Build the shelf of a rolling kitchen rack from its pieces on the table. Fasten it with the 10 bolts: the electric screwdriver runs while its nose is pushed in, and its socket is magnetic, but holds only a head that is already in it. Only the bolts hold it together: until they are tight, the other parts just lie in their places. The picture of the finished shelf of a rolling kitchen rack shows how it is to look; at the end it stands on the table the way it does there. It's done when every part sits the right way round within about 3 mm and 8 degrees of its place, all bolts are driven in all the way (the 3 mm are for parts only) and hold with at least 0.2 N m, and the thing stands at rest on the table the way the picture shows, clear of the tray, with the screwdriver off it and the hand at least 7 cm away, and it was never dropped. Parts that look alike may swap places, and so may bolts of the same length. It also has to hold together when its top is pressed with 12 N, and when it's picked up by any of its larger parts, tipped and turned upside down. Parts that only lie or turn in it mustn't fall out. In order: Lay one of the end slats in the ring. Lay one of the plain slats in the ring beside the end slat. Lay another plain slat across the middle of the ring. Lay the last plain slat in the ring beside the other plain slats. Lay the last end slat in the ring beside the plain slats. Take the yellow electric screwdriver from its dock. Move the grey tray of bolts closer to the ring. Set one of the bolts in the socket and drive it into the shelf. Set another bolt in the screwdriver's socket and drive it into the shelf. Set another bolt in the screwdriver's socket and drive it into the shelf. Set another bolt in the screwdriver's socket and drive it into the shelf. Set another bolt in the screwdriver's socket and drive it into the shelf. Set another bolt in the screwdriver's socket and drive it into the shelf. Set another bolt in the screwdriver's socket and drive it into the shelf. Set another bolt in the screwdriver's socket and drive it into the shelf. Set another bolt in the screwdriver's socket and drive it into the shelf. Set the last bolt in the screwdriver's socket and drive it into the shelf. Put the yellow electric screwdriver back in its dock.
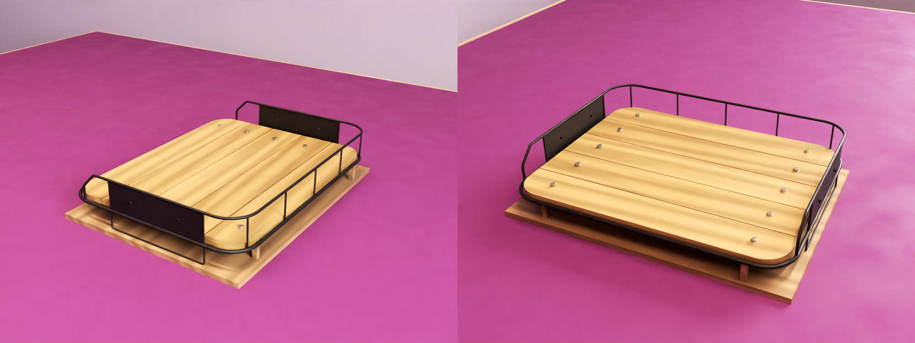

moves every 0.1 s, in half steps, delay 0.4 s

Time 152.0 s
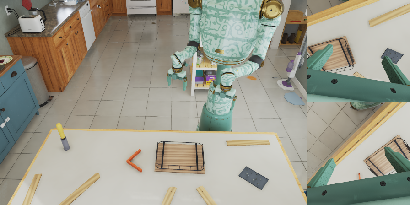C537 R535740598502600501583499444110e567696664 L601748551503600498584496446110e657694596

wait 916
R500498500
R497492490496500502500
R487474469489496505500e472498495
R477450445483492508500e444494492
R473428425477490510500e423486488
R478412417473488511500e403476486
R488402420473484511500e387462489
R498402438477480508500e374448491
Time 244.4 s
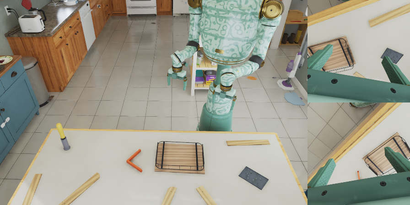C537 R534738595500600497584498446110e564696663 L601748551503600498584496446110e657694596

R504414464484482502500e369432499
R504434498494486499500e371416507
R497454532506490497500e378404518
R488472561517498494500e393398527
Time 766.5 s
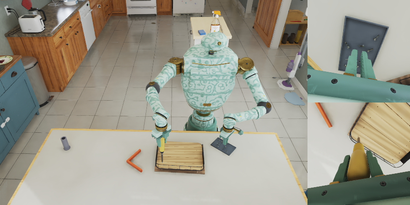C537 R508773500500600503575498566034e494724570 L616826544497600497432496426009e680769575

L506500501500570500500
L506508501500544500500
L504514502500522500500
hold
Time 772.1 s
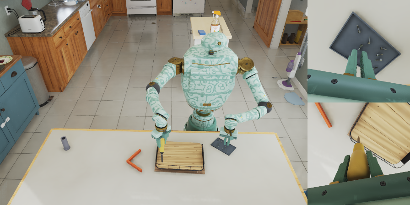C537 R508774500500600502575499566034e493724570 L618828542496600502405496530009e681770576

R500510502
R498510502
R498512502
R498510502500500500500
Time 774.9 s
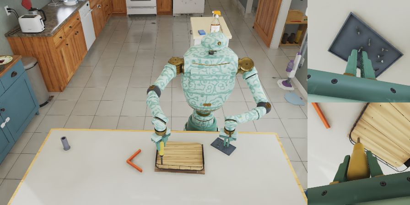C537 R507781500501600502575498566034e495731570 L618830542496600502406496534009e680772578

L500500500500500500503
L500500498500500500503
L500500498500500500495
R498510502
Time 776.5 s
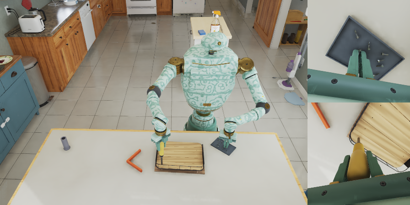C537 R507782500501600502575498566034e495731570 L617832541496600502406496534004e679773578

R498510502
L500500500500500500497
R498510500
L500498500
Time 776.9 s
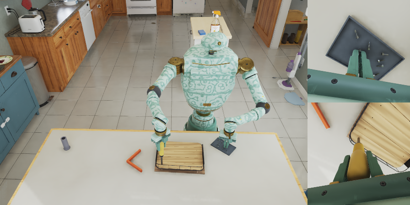C537 R507782500501600503575498566034e495731570 L617832540496600502406496534004e679773578

R498510500 L500488500
L498476498498500500500
L487458489483500506504
R498512500 L474448477467498513500
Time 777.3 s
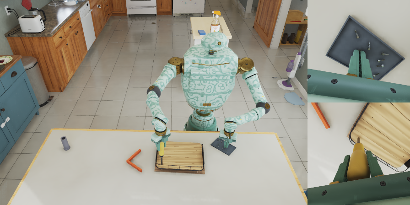C537 R507782500501600502575498566034e494731571 L617832541496600502406496534002e679773578

L464456462446498519500
L455466449429498523500
L451466443421498528500
L451462445417498530500
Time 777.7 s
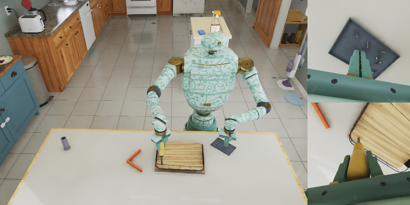C537 R507782500501600502575498566034e495731571 L616827539494600496406496534002e681771577

L451458447417498530500
L451456451419500530500
L452460459421500528500
L457466468429500525500
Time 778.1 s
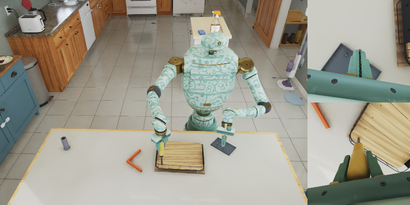C537 R507782500501600502575498566034e495732570 L607817528479584450406497534002e683775583

L468476481448502519500
L479486490467502511500
L488496495483502504500
hold
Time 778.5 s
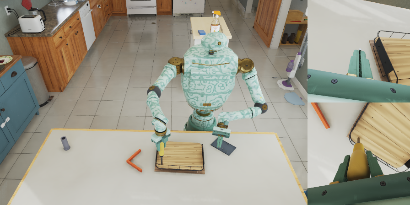C537 R507782500501600503575498566034e495732570 L596806516467535412406497534002e680782590

L500500498
hold
hold
R498512500
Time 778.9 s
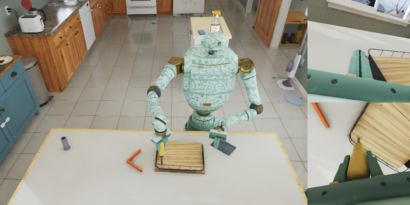C537 R507782500500600502575498566034e495732570 L591802513464506407407498536002e675786593

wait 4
R498508500
R498498502
R498484502
R498470502
R498446500
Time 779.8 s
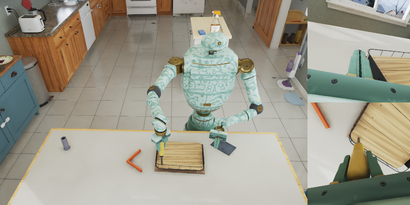C537 R507782500500600502575498566034e495732570 L591802513464506407407498536002e675786592

R500422500
R504410500
R510406503
R529416507
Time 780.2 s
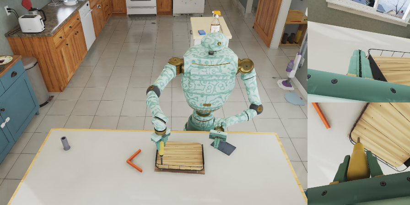C537 R506779500500600502575498566034e494730571 L591802512464506407407498536002e675786592

R559434512
R583458514
R593480515
R597494518
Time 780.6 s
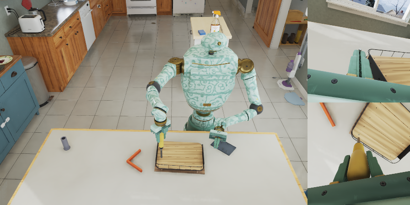C537 R507761500500600502575499566034e494721570 L591802512464506407407498536002e675786592

R598498522
R598498526 L500498502
R598496528
R594494523
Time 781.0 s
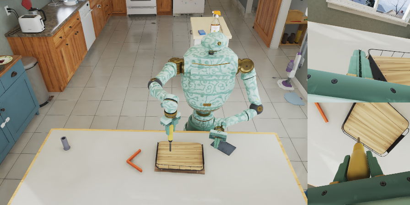C537 R523752502500600502575499566034e498716568 L591802513464506407407498536002e675786592

R595494519
R597496520
R597498520
R597498520
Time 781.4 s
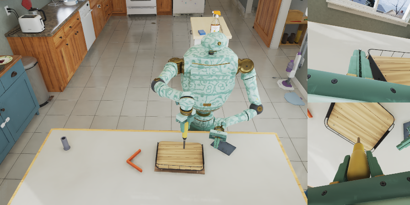C537 R544752507500600502575499566034e503714566 L591802513464506407407498536002e675786592

R597498520
R595498519
R586500521
R571500517
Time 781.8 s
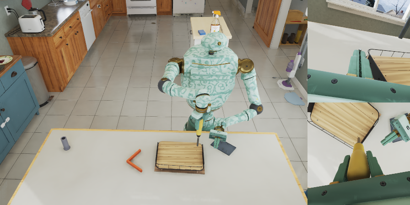C537 R566751512500600502575499566034e514712562 L591802513464506407407498536002e675786592

R545498511
R523496506
hold
R502498502
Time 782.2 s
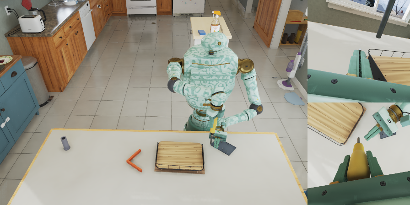C537 R586752516500600502575499566034e529710560 L591802513464506407407498536002e675786592

R500498502
hold
hold
hold
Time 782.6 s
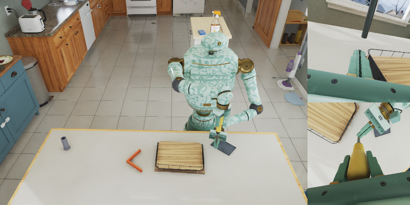C537 R593752517500600502575499566034e534710560 L591802513464506407407498536002e675786592

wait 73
R500498502
R500502502
R500506500
R500508500
R500508502
R500506502
R500506500
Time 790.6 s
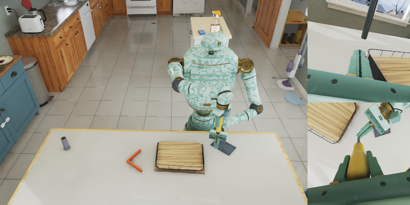C537 R593752517500600502575499566034e534710560 L591802513464506407407498536002e675786592

R500506500
R500508500
R500508500
R500508502
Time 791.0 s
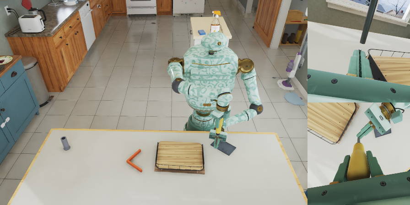C537 R593755517500600502575499566034e534712560 L591802513464506407407498536002e675786592

R500506502
R498506500
R500506500
R500508500
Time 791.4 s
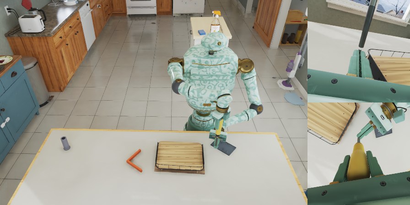C537 R593757517500600502575499566034e534713560 L591802513464506407407498536002e675786592

R500508502
hold
R500504502
hold
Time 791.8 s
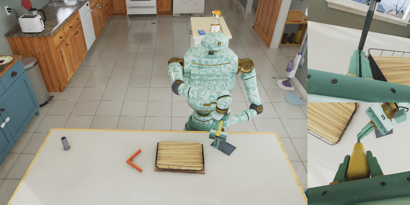C537 R593759517500600502575498566034e534714560 L591802513464506407407498536002e675786592

R500506502
R500508502
hold
hold
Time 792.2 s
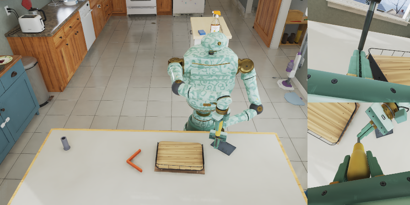C537 R593760517500600502575498566034e534715560 L591802513464507407407498536002e675786592

hold
R500506502
hold
L500494502498500502504
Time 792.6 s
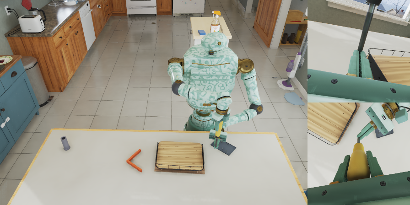C537 R593760517500600502575499566034e534715560 L591802513464507407407498536002e675786592

R500500502
R500496500
hold
hold
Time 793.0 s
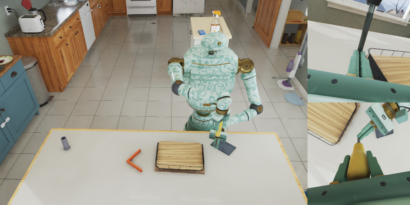C537 R593760517500600502575499566034e534715560 L591802513464507407407498536002e675786592

R500502502
hold
hold
hold
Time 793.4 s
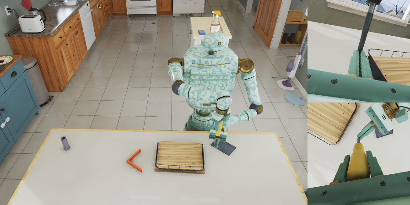C537 R593760516500600502575499566034e534715560 L591802513464506407407497536001e675786593

hold
hold
hold
Re498488502
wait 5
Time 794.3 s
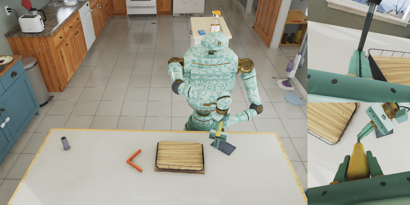C537 R593760516500600502575498566034e534714560 L591802513464506407407497536001e675785593

hold
hold
hold
hold
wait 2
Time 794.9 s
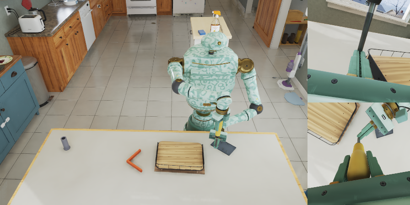C537 R593760516500600502575499566034e534713560 L591802513464506407407497536001e675785593

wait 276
L500496500498500500515
hold
L500498502
hold
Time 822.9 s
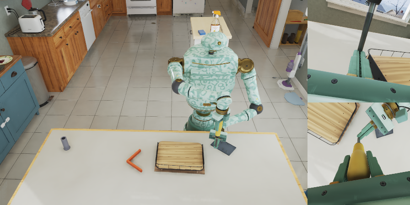C537 R593760516500600502575499566034e534713560 L591802513464506407407497536001e675785593

R500490502 L503500508
R500478502 L506498519
R484472500 L513506533513500495500
R456474500 L522518546536498485503
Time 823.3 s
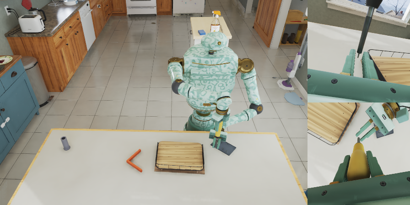C537 R593760516500600502575499566034e534714560 L591802513464505407407498536016e675785593

R430484497 L527528549555498477500
R414494497 L526536545569498473495e509504507
R408504497 L528538545578500468494
R404510496 L527536551582502466500
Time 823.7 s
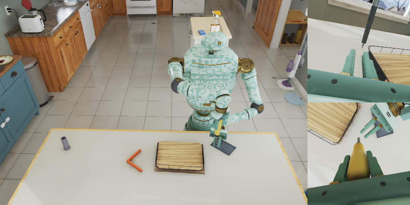C537 R592757516500600502575499566034e533712560 L593802516464510407407498536016e678785595

R402510498 L531534555584502466500
R396510498 L530532559586502468500
R394508495 L530528559586502468500
R396506492 L530526559586504468500e447482450
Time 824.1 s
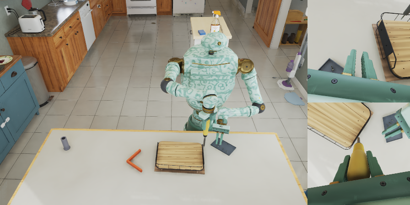C537 R571756515500600502575499566034e517712562 L600813528474565429406500534013e680786596

R400506490 L526522557581504470496e480444416
R400506494 L527516553579504472500e502412396
R398504498 L528512543567500477500e501418414
R398500498 L520510526542498486500
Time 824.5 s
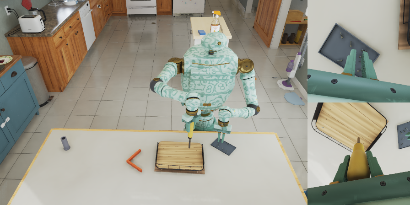C537 R548759514500600502575499566034e500715567 L607821543493598484407499536013e669786591

R404502498 L511508511521498492500e492480481
R418512498 L504504504
R440528496
R470540499
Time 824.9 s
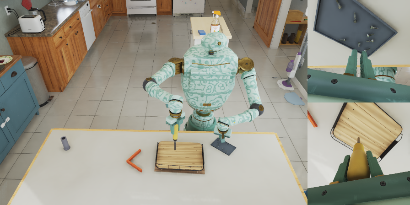C537 R525761512500600502575498566034e489718573 L613826554512593535407498537009e667772573

R492540503
R500534502
R502522500
R502508500
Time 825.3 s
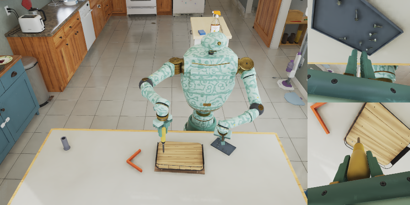C537 R509766511500600502575498566034e482721578 L614827555513591540407498537009e666770571

hold
hold
hold
hold
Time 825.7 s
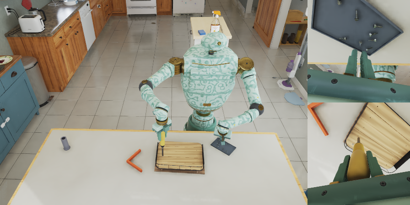C537 R509773511500600502575498566034e482725579 L614827555513591540407497537009e666770571

hold
hold
hold
hold
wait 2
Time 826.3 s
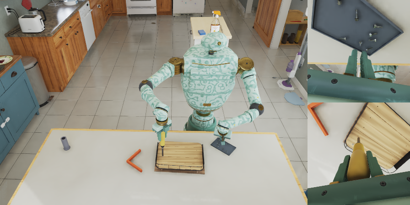C537 R509773511500600502575499566034e482725579 L614827555513591540407498537009e666770571

hold
hold
hold
hold
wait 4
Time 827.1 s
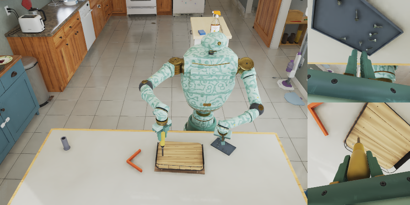C537 R509773511500600502575499566034e482725579 L614827555513591540407497537009e666770571

hold
hold
hold
hold
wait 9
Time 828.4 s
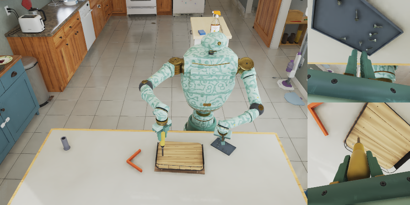C537 R509773511500600502575499566034e482725579 L614827555513591540407497537009e666770571

hold
hold
hold
hold
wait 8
